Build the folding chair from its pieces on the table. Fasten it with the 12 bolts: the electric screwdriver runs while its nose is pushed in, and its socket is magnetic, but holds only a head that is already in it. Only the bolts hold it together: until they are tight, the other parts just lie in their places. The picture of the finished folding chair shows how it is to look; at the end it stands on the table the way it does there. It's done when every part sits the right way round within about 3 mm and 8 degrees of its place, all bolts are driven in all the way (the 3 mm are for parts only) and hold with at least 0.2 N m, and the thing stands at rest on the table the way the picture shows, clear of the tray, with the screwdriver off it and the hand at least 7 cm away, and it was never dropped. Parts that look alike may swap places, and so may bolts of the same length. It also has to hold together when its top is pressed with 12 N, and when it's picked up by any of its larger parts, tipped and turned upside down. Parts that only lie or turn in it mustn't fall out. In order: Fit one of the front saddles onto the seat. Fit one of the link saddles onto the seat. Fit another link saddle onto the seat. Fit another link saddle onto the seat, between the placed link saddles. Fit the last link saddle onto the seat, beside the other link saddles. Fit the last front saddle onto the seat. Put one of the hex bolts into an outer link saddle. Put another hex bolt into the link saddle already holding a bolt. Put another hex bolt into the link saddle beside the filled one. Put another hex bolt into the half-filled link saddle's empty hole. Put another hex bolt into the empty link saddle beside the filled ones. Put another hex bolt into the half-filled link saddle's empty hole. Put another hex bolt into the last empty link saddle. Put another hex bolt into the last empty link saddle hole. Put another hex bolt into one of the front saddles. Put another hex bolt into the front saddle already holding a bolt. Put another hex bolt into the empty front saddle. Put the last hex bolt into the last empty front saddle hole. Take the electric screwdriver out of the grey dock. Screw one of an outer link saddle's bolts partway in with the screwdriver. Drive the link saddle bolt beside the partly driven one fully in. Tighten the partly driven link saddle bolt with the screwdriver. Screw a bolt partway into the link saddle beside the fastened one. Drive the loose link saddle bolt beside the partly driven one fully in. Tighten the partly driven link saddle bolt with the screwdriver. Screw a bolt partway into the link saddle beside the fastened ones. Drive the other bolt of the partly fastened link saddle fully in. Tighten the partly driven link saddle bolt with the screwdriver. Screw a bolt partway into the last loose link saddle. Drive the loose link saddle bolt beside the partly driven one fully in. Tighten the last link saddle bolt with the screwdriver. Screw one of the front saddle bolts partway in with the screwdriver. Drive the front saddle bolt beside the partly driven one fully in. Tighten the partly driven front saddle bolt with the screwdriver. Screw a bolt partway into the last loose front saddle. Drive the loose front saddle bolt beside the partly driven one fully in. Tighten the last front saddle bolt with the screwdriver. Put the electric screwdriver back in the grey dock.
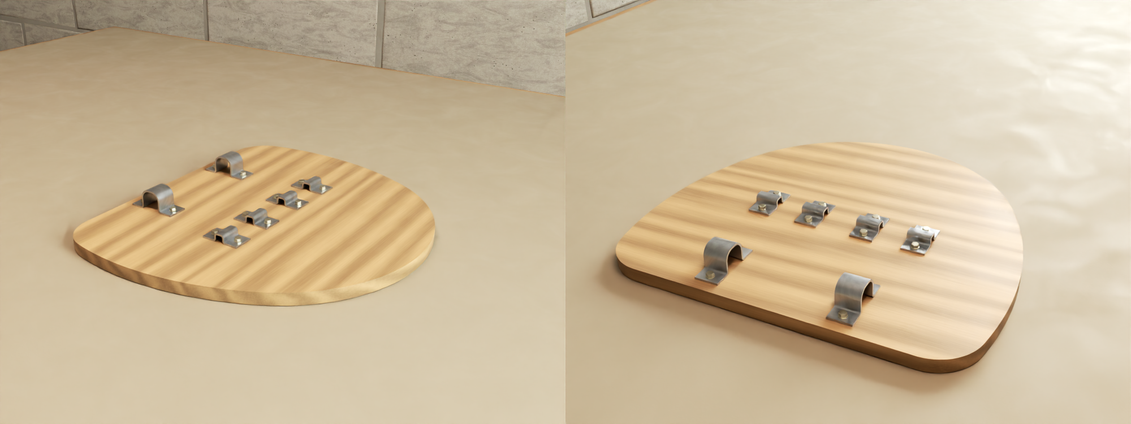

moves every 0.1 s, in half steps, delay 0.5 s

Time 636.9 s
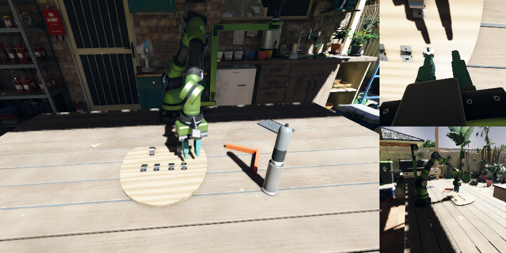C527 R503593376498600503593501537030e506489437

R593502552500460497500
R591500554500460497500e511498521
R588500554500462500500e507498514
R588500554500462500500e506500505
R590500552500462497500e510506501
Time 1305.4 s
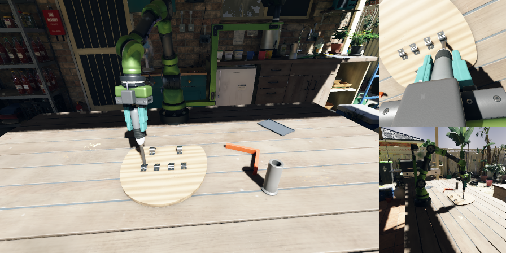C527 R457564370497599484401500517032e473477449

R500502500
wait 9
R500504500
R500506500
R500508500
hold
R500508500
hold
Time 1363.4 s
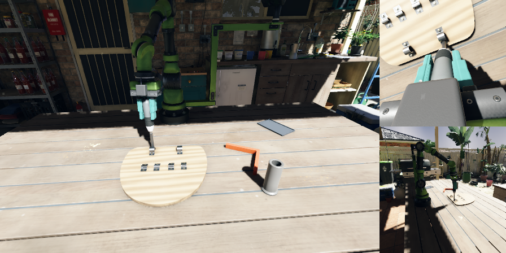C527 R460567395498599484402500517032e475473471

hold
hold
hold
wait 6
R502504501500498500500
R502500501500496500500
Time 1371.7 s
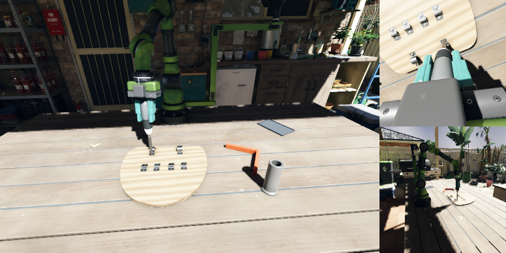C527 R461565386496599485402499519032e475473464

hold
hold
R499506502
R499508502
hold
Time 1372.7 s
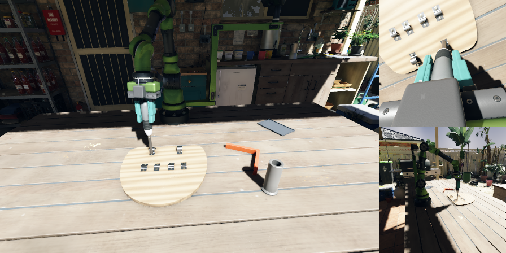C527 R461565386497599485402499519032e475474463

R499508502
hold
hold
R500508503
hold
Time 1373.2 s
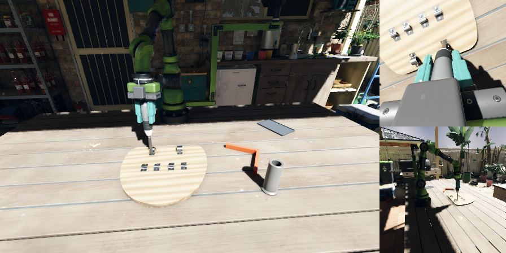C527 R460566386497599485402500519032e475474463

R500508500
R500508500
hold
hold
hold
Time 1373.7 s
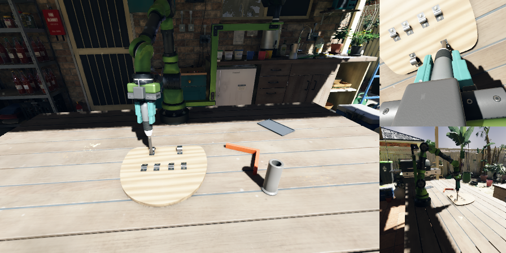C527 R460566386497599484402500519032e475474463

R499508502
hold
hold
hold
hold
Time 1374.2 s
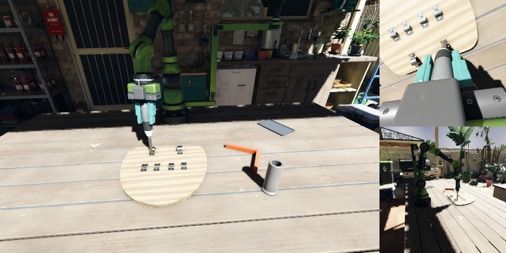C527 R461566386496599485402499519032e475474463

hold
hold
hold
hold
hold
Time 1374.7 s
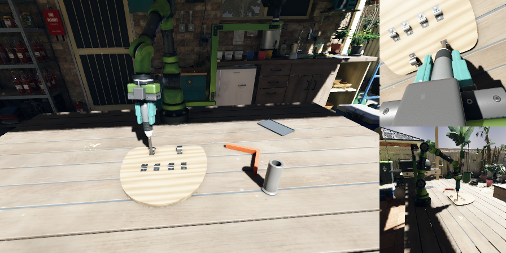C527 R460566386497599485402499518032e475474463

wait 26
R500504503500496500500
R500502503500494500500
R500498500501494498500
R500496500503494500500
R500494500502494501500
R499490502500494500500
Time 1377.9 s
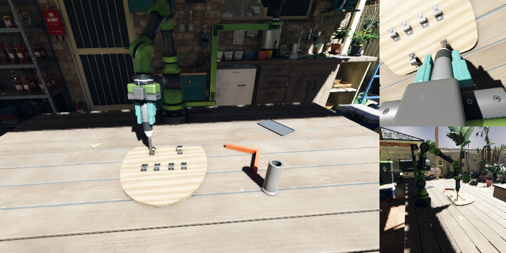C527 R460566386497599485402500518032e475474463

R499486502
R500488500
R501492498
hold
hold
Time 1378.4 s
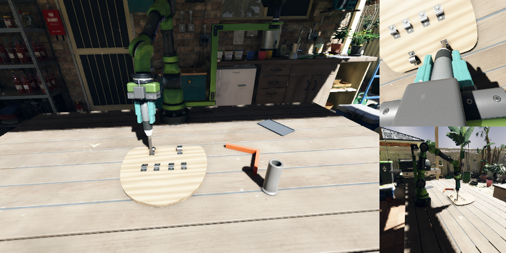C527 R461565386498599484401500512032e475473464

hold
hold
hold
hold
R500494500
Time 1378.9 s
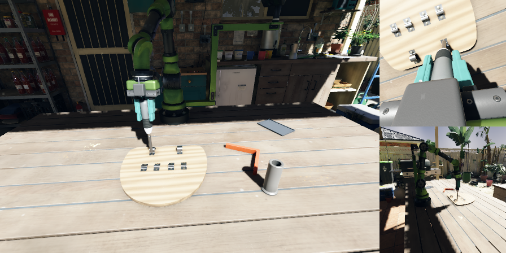C527 R461564386498599484401500512032e475473464

R500490500
R500480500
R506474500500498500500
R526478501500492500500
R547488501502488501500
R564494503502484501500
R574496504501480498500
R577498504500480497500
R574498501500480500500
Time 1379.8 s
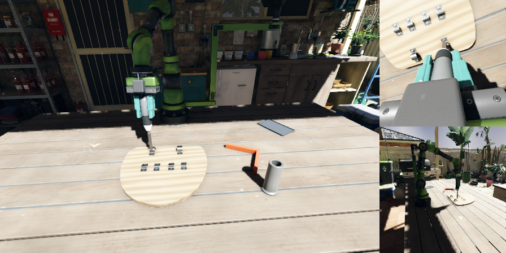C527 R462560386498599484401500511032e475473466

R562500502500482500500
R547506501500488500500
R526516501500494500500
R510520501
R503518500
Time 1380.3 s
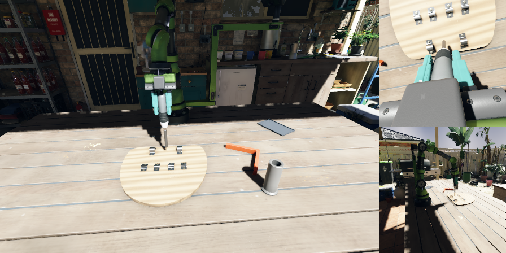C527 R480559387501599485400500494032e477473468

R500512500
hold
R498500499
hold
hold
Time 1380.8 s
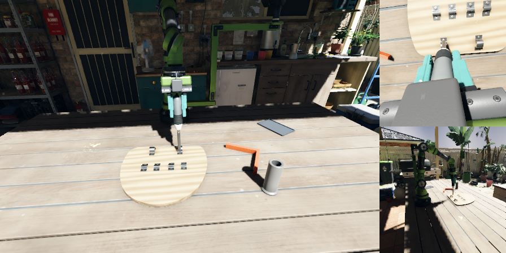C527 R488562387501599485401499486032e478473466

hold
hold
hold
hold
hold
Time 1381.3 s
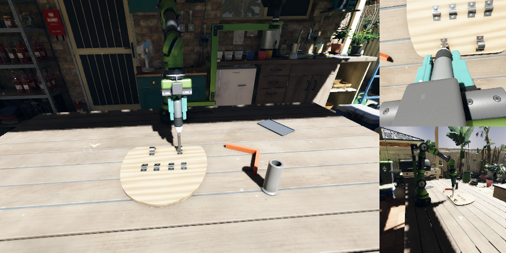C527 R488563387501599485401499486032e478473465

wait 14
R500500500
R500504500498500499500
R499506502
hold
R500502500
R500504500
hold
R499502502
hold
hold
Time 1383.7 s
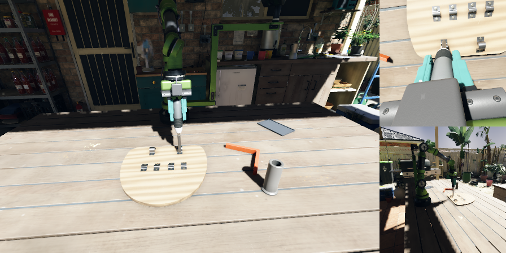C527 R488564387502599484401500486032e478473465

hold
hold
hold
hold
R500500500
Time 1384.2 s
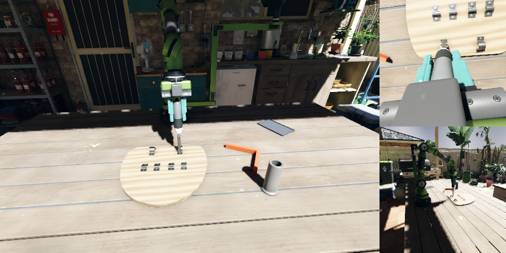C527 R488565387502599484401500486032e478473465

R500504500
R500506500
R500508500
hold
hold
hold
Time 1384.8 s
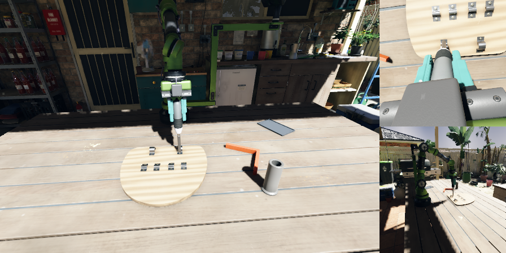C527 R488565387502599485401500486032e478473465

hold
hold
hold
hold
hold
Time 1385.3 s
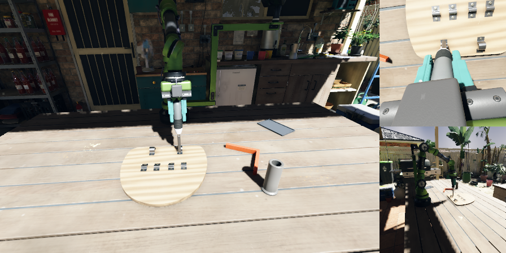C527 R488565387502599485401500486032e478473465

R500502500
R500500500
R500500500
hold
hold
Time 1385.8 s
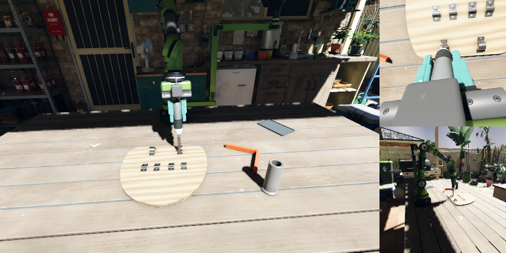C527 R488565387502599485401500486032e478473465

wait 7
R498502499
R497504500
R499506502
R500508500500500500500
R500506500
hold
hold
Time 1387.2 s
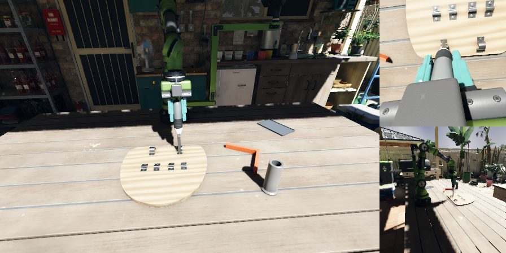C527 R488565387502599485401500486032e478473465

hold
hold
hold
hold
hold
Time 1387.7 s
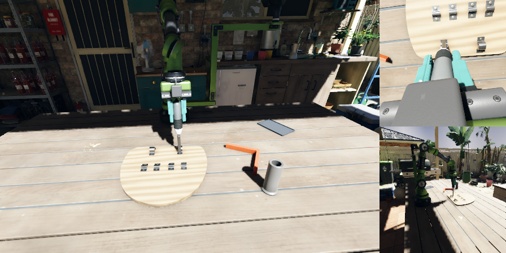C527 R488565387502599485401500486032e478473465

R500500500
R500498500
hold
R500500500
hold
hold
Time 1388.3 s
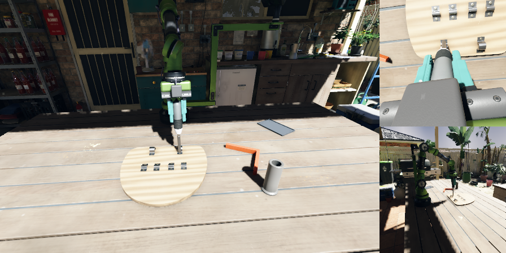C527 R488565387502599485401500487032e478473465

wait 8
R500498500
R501498498
hold
R503498500
R504498501
R503498503
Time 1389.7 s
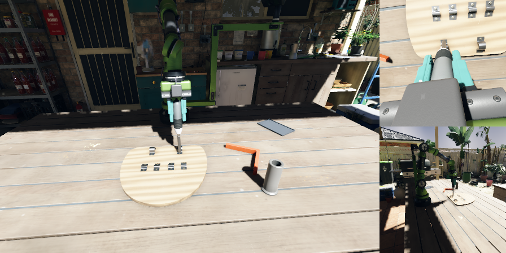C527 R488565387502599485401500486032e478473465

R500498503
R499498504
R497498503
R497498500
hold
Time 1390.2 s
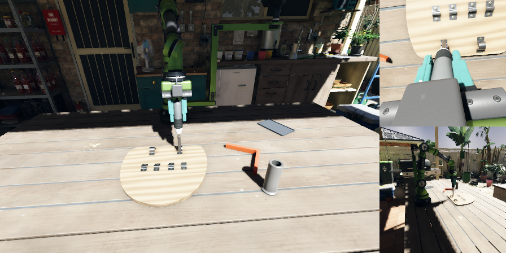C527 R488565387501599485401499486032e478473465

R498498499
R500498497
hold
R502498501
hold
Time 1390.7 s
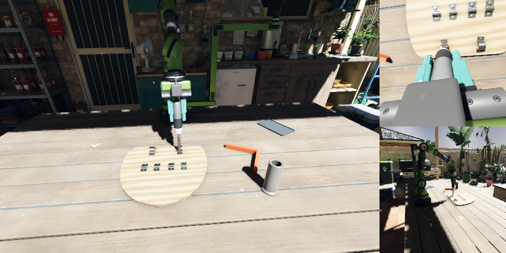C527 R488565387502599484401500486032e478473465

hold
hold
hold
hold
hold
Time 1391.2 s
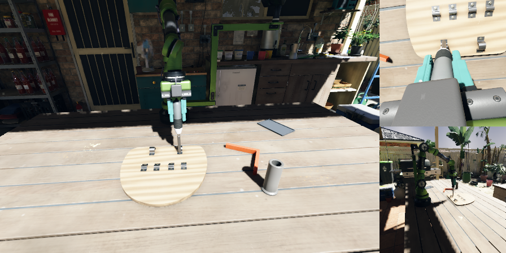C527 R488565387502599484401500487032e478473465

hold
R500500500
R500504500
hold
R502506501
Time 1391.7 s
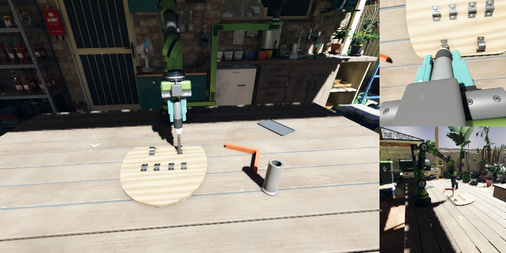C527 R488565387502599484401500486032e478473465

hold
hold
hold
hold
hold
hold
